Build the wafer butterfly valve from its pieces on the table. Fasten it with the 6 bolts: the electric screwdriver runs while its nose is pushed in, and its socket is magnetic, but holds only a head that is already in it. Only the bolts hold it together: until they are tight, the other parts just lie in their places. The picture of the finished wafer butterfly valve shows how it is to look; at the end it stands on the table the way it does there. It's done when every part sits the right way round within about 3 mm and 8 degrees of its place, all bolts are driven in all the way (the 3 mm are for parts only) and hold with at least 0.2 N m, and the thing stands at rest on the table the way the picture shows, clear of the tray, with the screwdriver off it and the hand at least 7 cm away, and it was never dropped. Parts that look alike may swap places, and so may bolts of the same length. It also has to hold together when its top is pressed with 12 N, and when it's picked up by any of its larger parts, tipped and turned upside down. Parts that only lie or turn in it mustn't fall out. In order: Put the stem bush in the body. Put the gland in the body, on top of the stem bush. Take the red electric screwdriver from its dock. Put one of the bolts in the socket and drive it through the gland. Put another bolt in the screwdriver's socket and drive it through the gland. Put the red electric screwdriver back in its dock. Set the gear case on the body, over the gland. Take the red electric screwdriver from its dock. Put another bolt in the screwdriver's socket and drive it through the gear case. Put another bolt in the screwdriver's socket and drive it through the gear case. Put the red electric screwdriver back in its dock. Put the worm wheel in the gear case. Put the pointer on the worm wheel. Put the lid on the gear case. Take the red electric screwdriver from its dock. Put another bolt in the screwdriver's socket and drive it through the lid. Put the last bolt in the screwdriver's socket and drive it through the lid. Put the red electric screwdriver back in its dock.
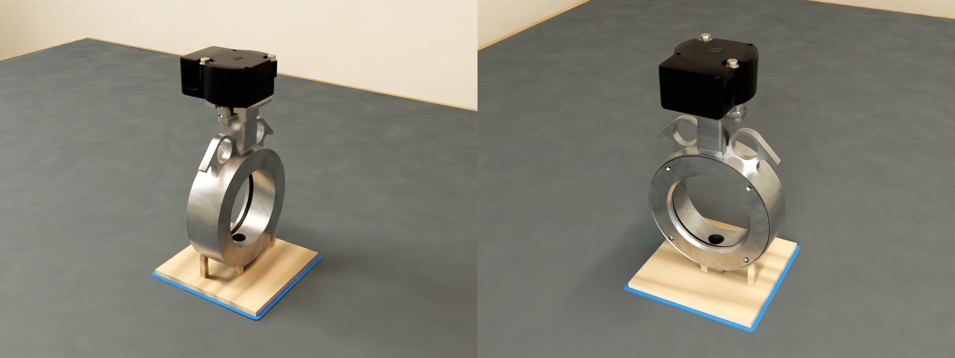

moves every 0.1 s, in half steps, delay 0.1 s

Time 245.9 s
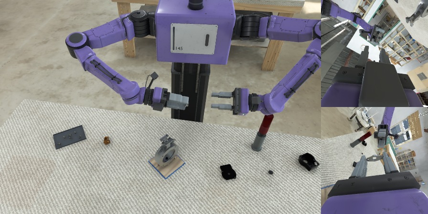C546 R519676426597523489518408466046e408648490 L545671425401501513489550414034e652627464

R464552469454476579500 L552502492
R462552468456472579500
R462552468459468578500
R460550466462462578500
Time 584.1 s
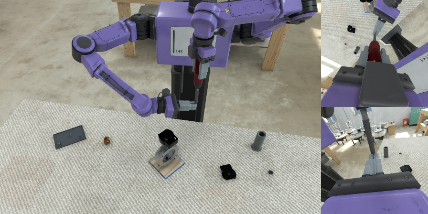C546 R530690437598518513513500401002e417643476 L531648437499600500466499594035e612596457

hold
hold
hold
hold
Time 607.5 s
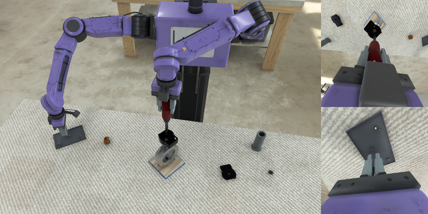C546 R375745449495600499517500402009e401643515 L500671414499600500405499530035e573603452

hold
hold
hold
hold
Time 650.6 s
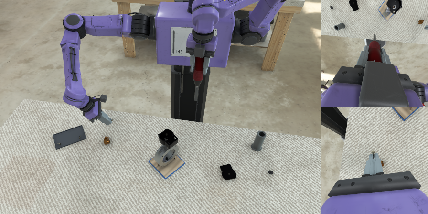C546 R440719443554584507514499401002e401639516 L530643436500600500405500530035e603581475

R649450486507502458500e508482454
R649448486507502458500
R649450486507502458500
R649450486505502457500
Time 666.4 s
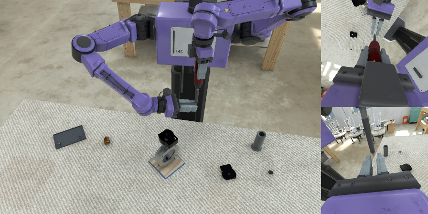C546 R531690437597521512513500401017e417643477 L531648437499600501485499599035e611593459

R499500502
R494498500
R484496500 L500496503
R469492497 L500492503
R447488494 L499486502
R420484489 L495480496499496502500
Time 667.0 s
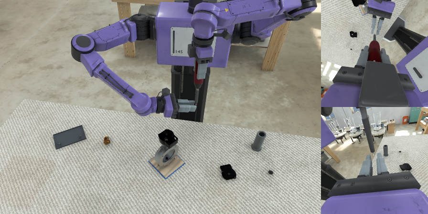C546 R529690437597521512513500401017e416643477 L531648437499600501485499599035e611593460

R395478487 L488478487497488500500
R375476486 L474486472498474499500e467494495
R368474485 L457496455500458500500
R373474486 L440512438500440500500
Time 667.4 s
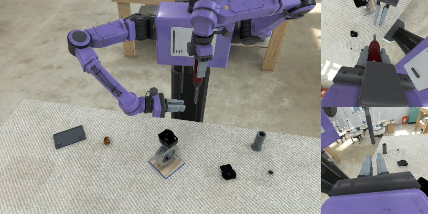C546 R516687435597521512512500401017e411640485 L530646436499600500481500598035e609592460

R387476488 L426522426500428500500
R413480491 L420530418499422502500
R439484495 L418532417499420502500
R466490500 L423532421497422500500e395524484
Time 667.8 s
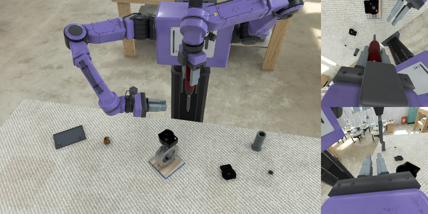C546 R498684433597521512512500401017e407639493 L520648426500600501451499587035e597592458

L429530426497428500500
L435528434497434500500
L443526441499440502500
L448524447499446502500
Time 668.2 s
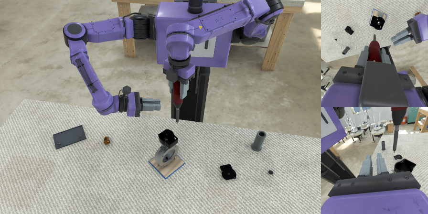C546 R494683432597521512512500401017e406639495 L509653414500600500422500562035e581596456

L454522453499452502500
L460522461499460502500
L469522468499468502500
L479520479499478502500
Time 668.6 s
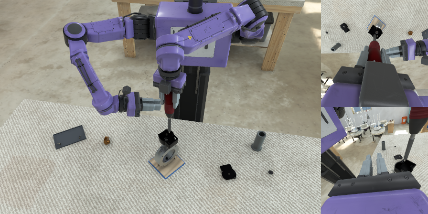C546 R494683432597521512513500401017e406639495 L501657407500600500408499540035e570602454

L488516487500486500500
hold
hold
hold
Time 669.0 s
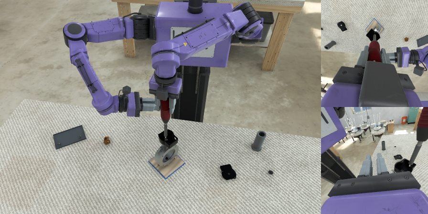C546 R494683432597521512513500401017e406639495 L498660404499600500405499531035e566605454

hold
hold
hold
hold
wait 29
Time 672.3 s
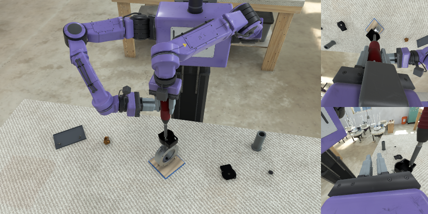C546 R494683432597521512513500401017e406639495 L498660404499600500405499531035e566605454

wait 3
L502502501
L502508501
L502514501
L502520501
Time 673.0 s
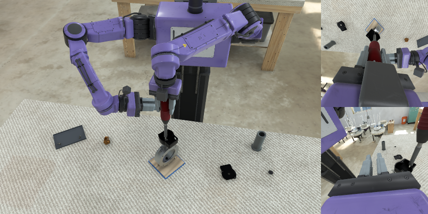C546 R494683432597521512513500401017e406639495 L498661404499600500405499531035e566605454

L502524501
L503524500
L501522498
L501516498
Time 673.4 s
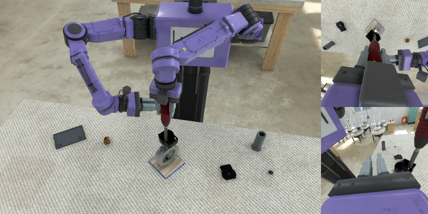C546 R494683432597521512513500401017e406639495 L499665404499600500405499530035e566606453

L500510500
hold
hold
L502500501
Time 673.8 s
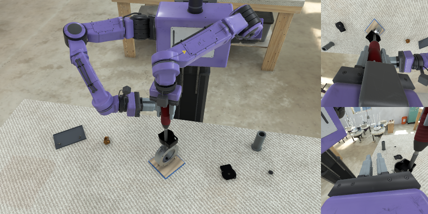C546 R494683432597520512513500401017e406639495 L498667403499600500405499531035e566606453

hold
hold
hold
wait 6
L499500502
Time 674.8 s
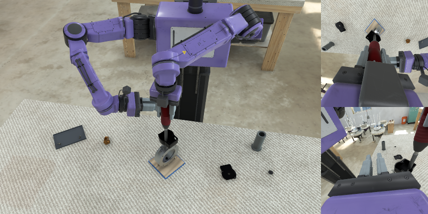C546 R494683432597521512513500401017e406639495 L499667403499600500405499531035e566606453

hold
L502502501
L502504501
hold
L502504501
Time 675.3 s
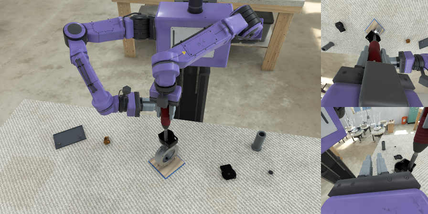C546 R494683432597520512513500401017e406639495 L499668404499600500405499531035e566606453

hold
L500504500
hold
L500504500
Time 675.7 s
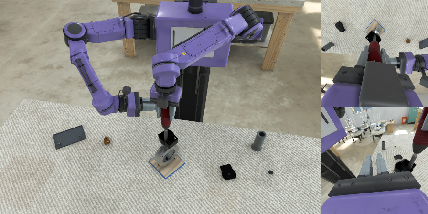C546 R494683432597521512513500401017e406639495 L499668404499600500405499531035e566607452

hold
L499504502
L499504502
L500504500
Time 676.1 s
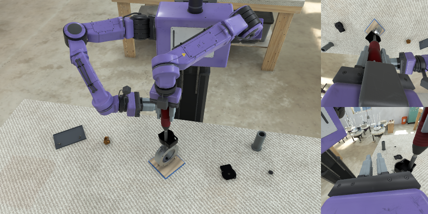C546 R494683432597521512513500401017e406639495 L499669403499600500405499531035e566607452

L500504500
L500498500
hold
hold
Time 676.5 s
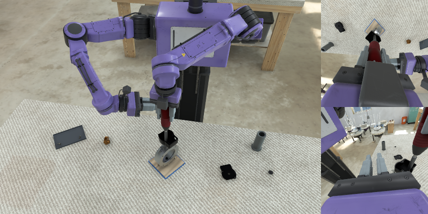C546 R494683433597521512513500401017e406639495 L499670404500600500405500531035e566607452

hold
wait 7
L500502500
L500506500
L500510500
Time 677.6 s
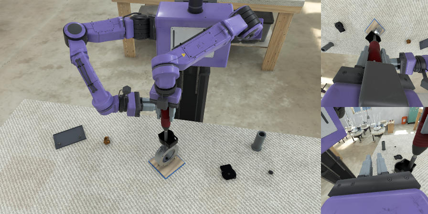C546 R494683432597521512513500401017e406639495 L499670404500600500405500531035e566607452

hold
L500510500
hold
hold
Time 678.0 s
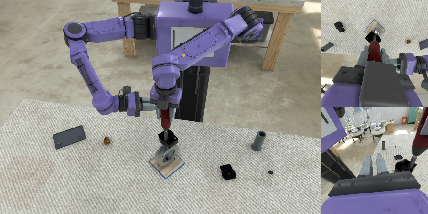C546 R494682433597521512513500401017e406639495 L499670404500600500405499530035e566607452

L500510500
hold
hold
hold
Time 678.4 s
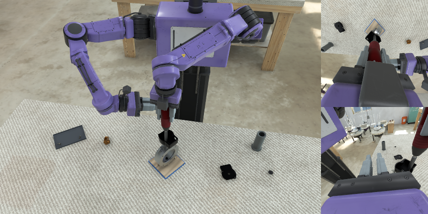C546 R494682433597521512513500401017e406639495 L499670404499600500405499530035e566607452

L498510499
hold
hold
L498510499
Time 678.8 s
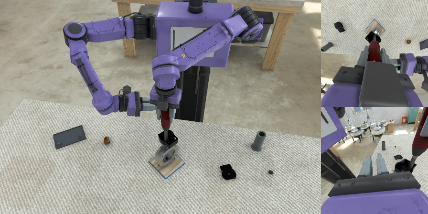C546 R494682433597521512513500401017e406639495 L499671404500600500405500530035e566607452

hold
hold
hold
hold
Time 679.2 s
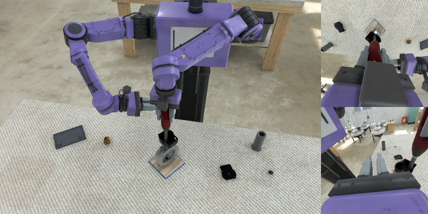C546 R494682433597521512513500401017e406639495 L499671404500600500405500530035e566607452

hold
L500508500
hold
hold
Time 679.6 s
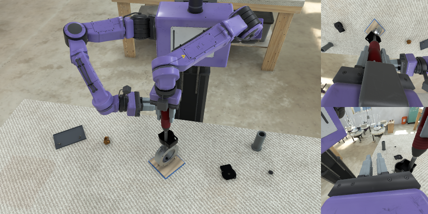C546 R494682433597521512513500401017e406639495 L499671404500600500405500530035e566608452

Le466476540
hold
hold
hold
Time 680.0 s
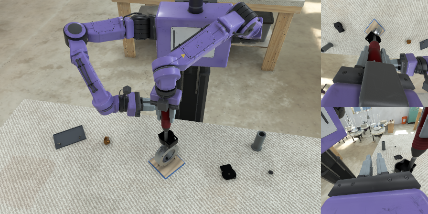C546 R494683433597521512513500401017e406639495 L499671404499600500405499530035e563605456

hold
L498510499
hold
L498510499
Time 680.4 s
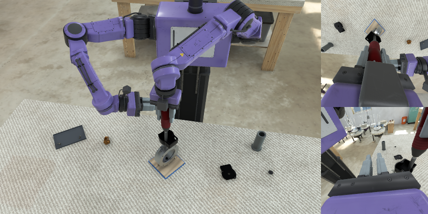C546 R494682433597521512513500401017e406639495 L499671404500600500405500530035e562604457

hold
L500510500
hold
L500510500
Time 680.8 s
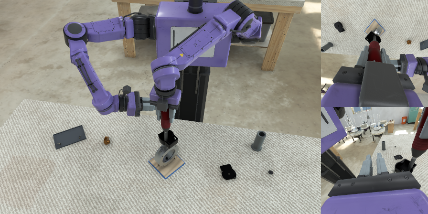C546 R494682433597521512513500401017e406639495 L498672404500600500404500530035e561605457

L498510499
L498510499
hold
L498512499
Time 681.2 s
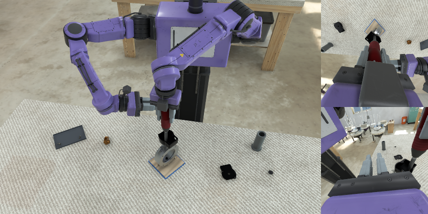C546 R494682433597521512513500401017e406639495 L499672404500600500405500530035e562605457

hold
hold
hold
hold
L498510499
hold
L498512499
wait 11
L498510499e508502494
L498506499
